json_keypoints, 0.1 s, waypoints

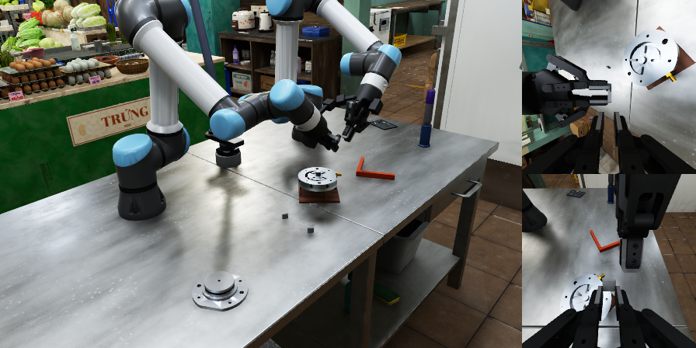R 484 2 197, 0 70 -71, 100 0 -1, 17. L 509 61 226, -1 -71 -71, 0 71 -71, 14. Camera 1184 -959 673, -65 62 -43, 70 71 -4
{"right": {"points": [484.2, -82.5, 282.3, 465.3, 1.9, 197.2, 502.0, 1.9, 197.0]}, "left": {"points": [510.2, 146.1, 310.7, 509.4, 73.3, 213.8, 509.5, 49.0, 238.2]}}

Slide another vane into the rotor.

{"right": {"points": [484.8, -82.0, 282.9, 474.0, 2.3, 197.6, 494.0, 2.2, 197.4]}, "left": {"points": [506.9, 145.8, 310.0, 506.3, 73.5, 212.6, 506.8, 48.6, 237.4]}}
